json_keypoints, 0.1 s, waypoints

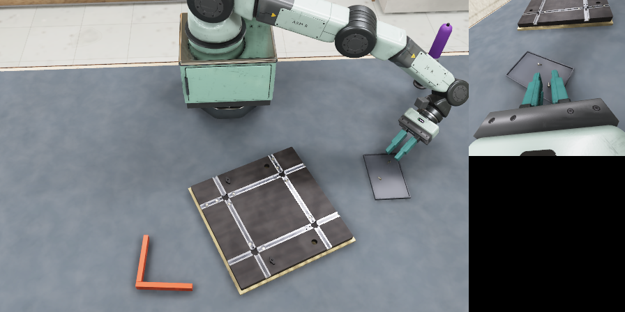R 274 447 43, 53 -68 -50, -79 -61 0, 20. Camera 1001 -31 1071, -58 3 -81, 5 100 0
{"arm": {"points": [210.7, 529.0, 103.2, 289.9, 459.3, 42.7, 258.2, 434.7, 42.8]}}

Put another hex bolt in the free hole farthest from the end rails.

{"arm": {"points": [210.8, 528.7, 98.3, 290.2, 459.2, 37.8, 258.5, 434.5, 37.9]}}
